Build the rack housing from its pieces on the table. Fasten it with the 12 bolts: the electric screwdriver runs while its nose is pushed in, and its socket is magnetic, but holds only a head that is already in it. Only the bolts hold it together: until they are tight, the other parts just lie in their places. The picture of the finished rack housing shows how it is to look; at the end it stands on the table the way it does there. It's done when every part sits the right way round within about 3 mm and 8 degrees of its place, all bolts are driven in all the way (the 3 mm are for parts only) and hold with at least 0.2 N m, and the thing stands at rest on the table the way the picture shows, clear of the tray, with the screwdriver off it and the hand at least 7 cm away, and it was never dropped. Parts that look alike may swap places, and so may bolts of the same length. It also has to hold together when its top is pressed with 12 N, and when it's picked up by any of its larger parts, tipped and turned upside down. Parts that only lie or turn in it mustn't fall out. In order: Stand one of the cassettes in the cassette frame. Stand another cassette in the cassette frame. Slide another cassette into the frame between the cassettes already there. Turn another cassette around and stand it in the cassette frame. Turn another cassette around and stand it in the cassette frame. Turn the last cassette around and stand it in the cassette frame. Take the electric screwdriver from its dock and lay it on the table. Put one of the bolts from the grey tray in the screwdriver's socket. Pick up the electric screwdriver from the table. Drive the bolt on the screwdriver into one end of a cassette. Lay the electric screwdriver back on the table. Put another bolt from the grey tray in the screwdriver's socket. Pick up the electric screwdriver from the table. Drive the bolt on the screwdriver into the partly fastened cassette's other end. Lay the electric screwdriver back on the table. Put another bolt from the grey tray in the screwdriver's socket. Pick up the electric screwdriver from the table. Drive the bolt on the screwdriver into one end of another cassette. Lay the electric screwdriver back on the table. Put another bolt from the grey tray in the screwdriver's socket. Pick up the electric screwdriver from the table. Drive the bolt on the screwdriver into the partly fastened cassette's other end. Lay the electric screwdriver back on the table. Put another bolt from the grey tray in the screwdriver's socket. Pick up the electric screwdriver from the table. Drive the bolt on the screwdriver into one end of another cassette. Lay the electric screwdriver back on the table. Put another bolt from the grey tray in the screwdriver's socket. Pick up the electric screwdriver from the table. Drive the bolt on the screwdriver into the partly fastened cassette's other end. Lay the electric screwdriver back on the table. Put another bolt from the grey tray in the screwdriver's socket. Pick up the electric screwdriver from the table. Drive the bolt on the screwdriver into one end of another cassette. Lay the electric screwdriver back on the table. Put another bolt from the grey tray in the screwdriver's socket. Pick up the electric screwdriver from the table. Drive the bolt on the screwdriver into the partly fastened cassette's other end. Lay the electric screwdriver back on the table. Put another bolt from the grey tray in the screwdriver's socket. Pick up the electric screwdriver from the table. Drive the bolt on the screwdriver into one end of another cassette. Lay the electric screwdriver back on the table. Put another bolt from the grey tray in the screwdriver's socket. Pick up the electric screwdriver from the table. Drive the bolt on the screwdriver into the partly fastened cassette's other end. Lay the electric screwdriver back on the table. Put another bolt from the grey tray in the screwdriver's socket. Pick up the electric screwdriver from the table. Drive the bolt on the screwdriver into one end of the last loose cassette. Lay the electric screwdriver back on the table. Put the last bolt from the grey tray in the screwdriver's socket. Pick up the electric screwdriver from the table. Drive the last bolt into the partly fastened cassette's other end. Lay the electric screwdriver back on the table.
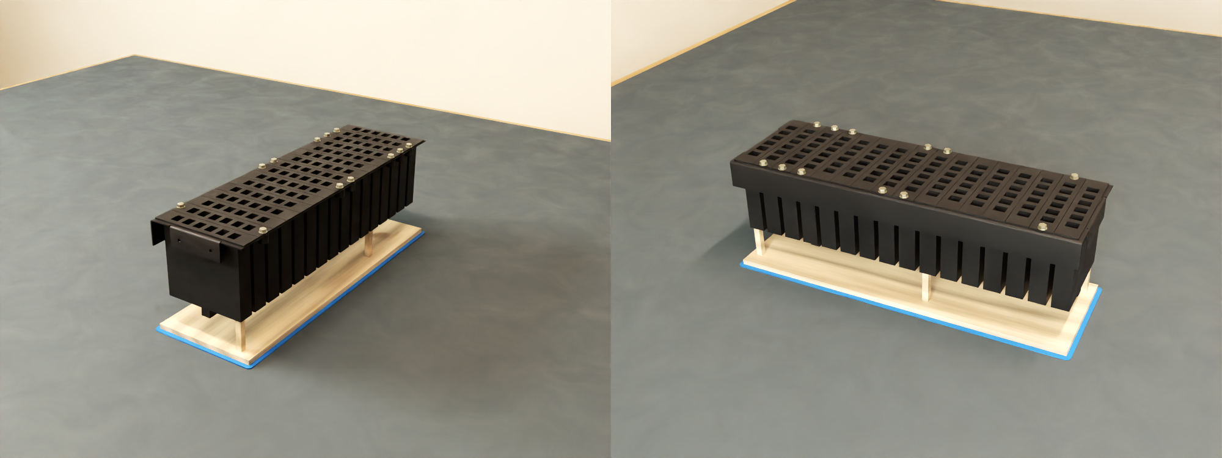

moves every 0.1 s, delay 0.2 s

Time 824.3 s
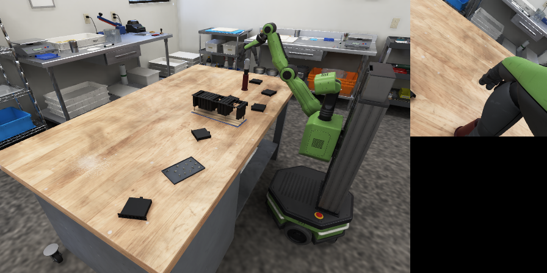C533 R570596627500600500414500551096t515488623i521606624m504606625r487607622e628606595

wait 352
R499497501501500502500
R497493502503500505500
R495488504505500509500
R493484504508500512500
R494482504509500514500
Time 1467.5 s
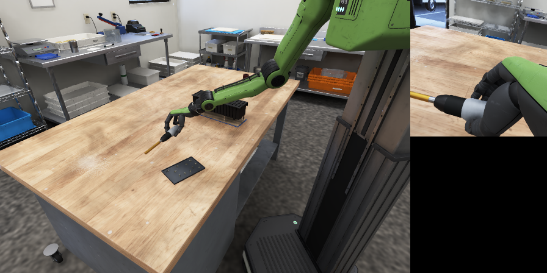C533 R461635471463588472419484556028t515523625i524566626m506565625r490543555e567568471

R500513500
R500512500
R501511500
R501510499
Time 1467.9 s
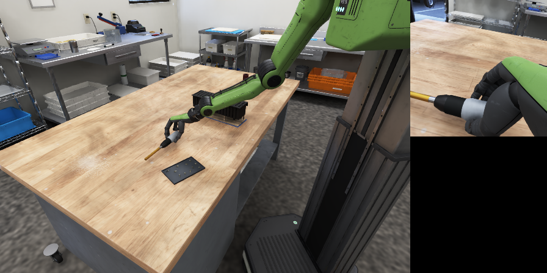C533 R460642470464588470419486557028t515523625i524566626m506565625r490543555e563568467

R501507499
R501505500
R500502500
hold
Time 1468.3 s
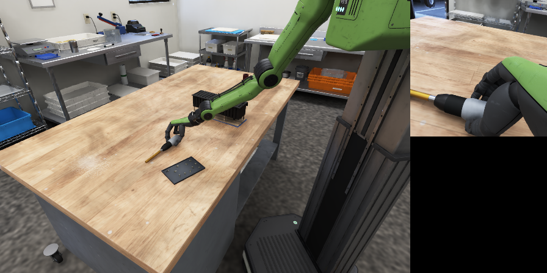C533 R461646469463588470419486557028t515523625i524566626m506565625r490543555e559567466

R501501500
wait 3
Rt502521495i499488497
R500501500t501510498i499494499m500496499
Rt500499500i499500500m500501500
Rt500498500i499501500m500502500
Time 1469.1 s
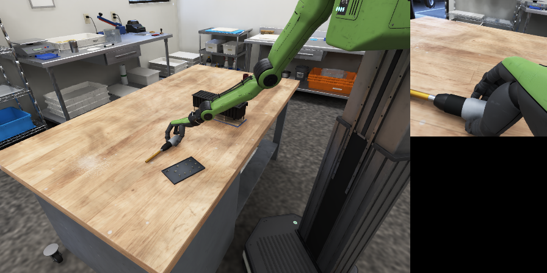C533 R461646470463588470419486557028t515523625i524566626m506565626r490543555e558567465

Rt500497500i500503500m500503500
Rt500497500i500503500m500503500
Rt500497500i500503500m500503500
Rt500499500
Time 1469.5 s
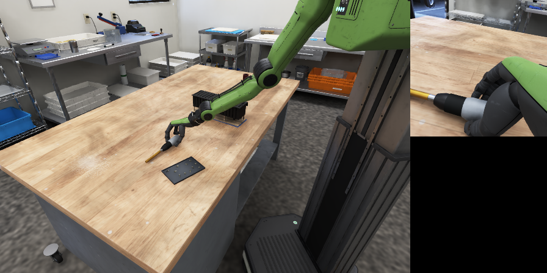C533 R461647470464588470419486557033t516520625i524569626m506568626r490543555e558566465

R499499499t500501500i500500499
Rt500498500i500504500m500505500r500499502
R500499500t500502500i500501500m500502500r500497507
R500498500t500496500i500507500m500507500r500496507
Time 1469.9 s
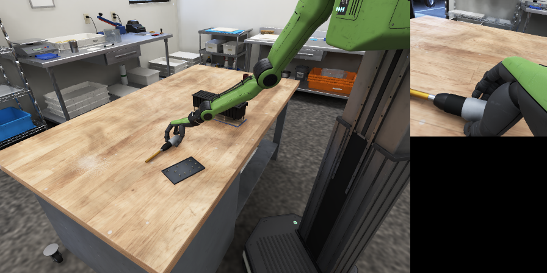C533 R461646470464588470419486557037t516519625i523571625m506571626r490543556e558566465

R500497500t500501500i500501500m500502500r500499508
R500495499t500494500i500506500m500506500r500501507
R500492500t500496500r500501504
R500487500r500500501
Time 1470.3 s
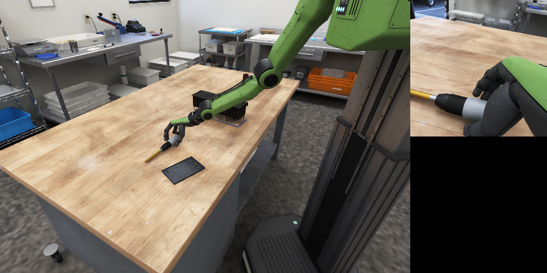C533 R461646470464588470419486557044t515518625i524576626m506576626r490540564e559567466

R500482500500501500500r500500499
R500478500
R501478499
R500483499
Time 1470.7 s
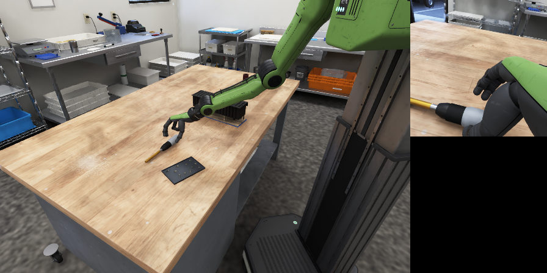C533 R460639470464588470419486557051t515514625i524580626m506580626r490540567e563568468

hold
hold
hold
hold
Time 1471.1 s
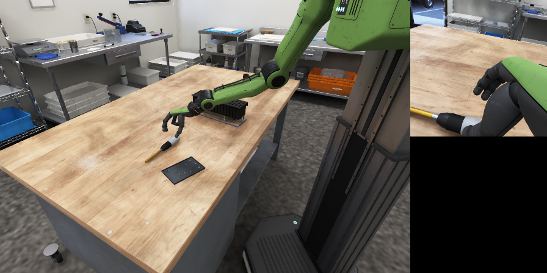C533 R461634470463588471420486558052t515514625i524580626m506580626r490540566e567569470

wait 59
Rm500500499
Rt500499500i500502500m500499499
Rt500493501i498509501m499489496
Rt500484500i495517500m499471478
Rt500478499i494518499m500467459
Rt500482497i494515497m500478460
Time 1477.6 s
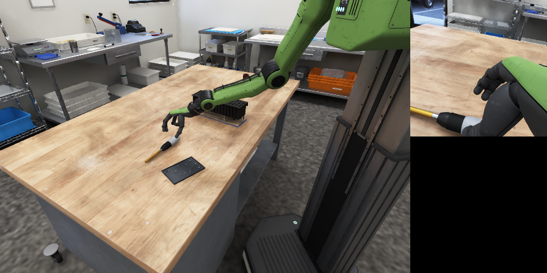C533 R461634469463588471420486558054t515512625i523583626m506577624r490540566e567569470

Ri496509498
Rt500497499m501499489
Rm500500494
Rt500499500
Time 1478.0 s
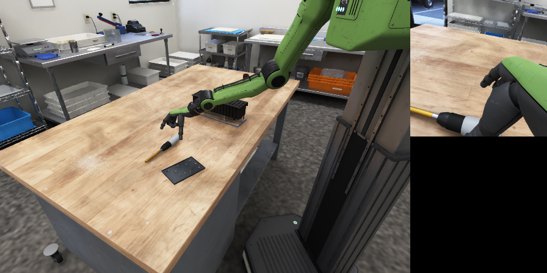C533 R461634469463588471420486558070t515489623i516604624m506544580r490540566e567569470

hold
hold
hold
hold
hold
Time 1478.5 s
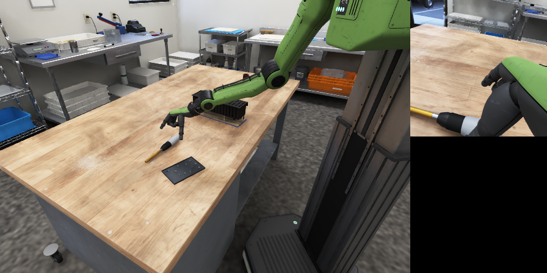C533 R461634469463588471420486558072t515488623i515605624m506544574r490540566e567569470

hold
R501499501t500504501i500497501
R506496505502500499500t500511501i500489501
R512493511504499499500i500489501
R518489514506498499500t500511499i500487497
R523486515507497498500t500510494i500487488
R523485512507497498500t500512487i501486483
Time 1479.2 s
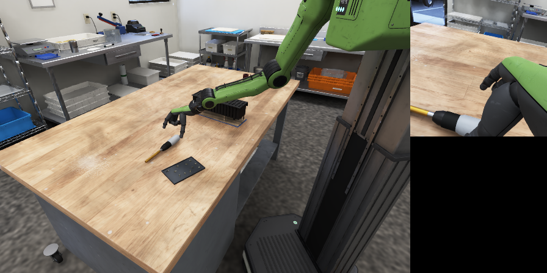C533 R463632472464589473419485557057t515497624i515595625m506544574r490540566e570569472

R520487509506497498500t501512484i501490486
R514491505504498498500t501511488i501490494
R510495503502499499500t501513494i501490499
R505498501501499500500i501488500
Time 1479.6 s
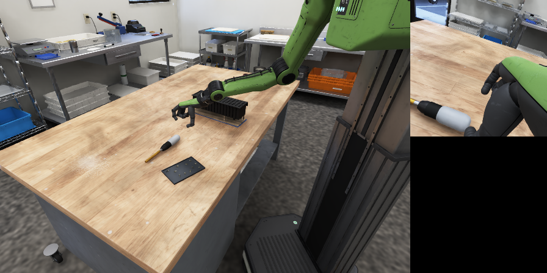C533 R473626478468593480416482551033t516512613i516577609m506544574r490540566e580568480

Rt501510499i501489500
Ri501495500
Rt500505500i500496500
Rt500503500i500499499
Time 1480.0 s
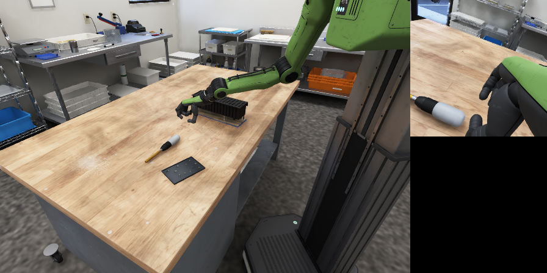C533 R475625479469593482415482550014t517526607i518564608m506544574r490540566e583568482

R500500498t500497499i501496498m500500499r500500499 B500500504
R498500494500499500500t500500498i501494497m500500497r500500497 B500500514
R493500485501497500500t500501498i501494498m500500497 B500500529
R489500475501496500500m500500497r500500497 B500500543
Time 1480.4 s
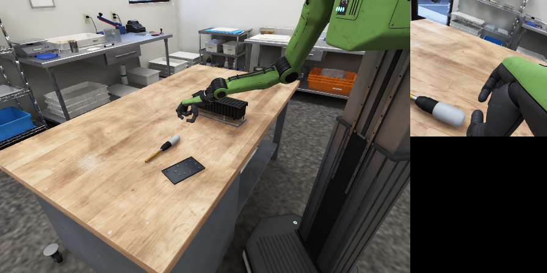C533 R475625478469593481415482550007t517530606i518561607m506544574r490540566e583568482

R488500469500495500500t500502500m500500497r500500497 B500500555
R490500469500495500500t500502500m500500497r500500497 B500500564
R494499474501496500500t500502502i499505503m500501503r500500504 B500500570
R497500480501497500500 B500500573
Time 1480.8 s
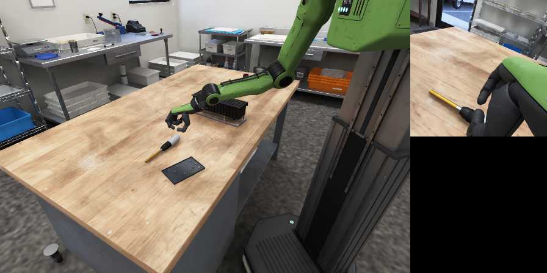C533 R465625452473593477408482534003t517531604i519555605m506543569r490540562e572570470

R499500486500498500500 B500500574
Rm500500502 B500500571
R501500501 B500500565
R500500508500501500500 B500500557
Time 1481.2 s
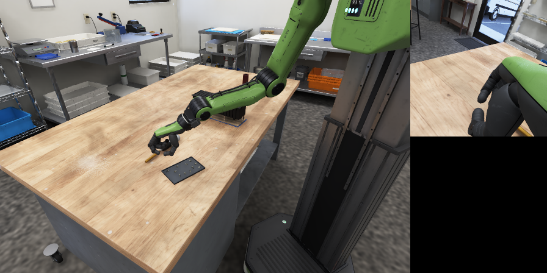C533 R459625409480594471402482508004t517533606i518560608m506544572r490540566e558571453

R499499515500502500500m500500501 B500500546
R498499522499504500500 B500500533
R497500528499505500500 B500500519
R496500531500505500500
